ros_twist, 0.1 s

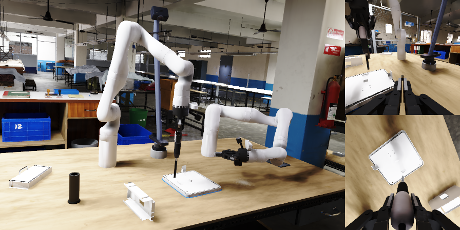R 396 -105 233, 1 -1 -100, 87 -50 1, 34. L 340 188 108, -50 -87 -5, -87 50 0, 3. Camera 1456 -725 551, -86 47 -18, 47 88 8

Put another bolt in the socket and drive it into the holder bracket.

right_twist: {linear: {x: 0.184, y: 0.021, z: 0.001}, angular: {x: 0.03, y: 0.02, z: 0.00}}
right_gripper: {position: 0.000}
left_twist: {linear: {x: 0.000, y: 0.000, z: 0.000}, angular: {x: 0.00, y: 0.00, z: 0.00}}
left_gripper: {position: 0.004}
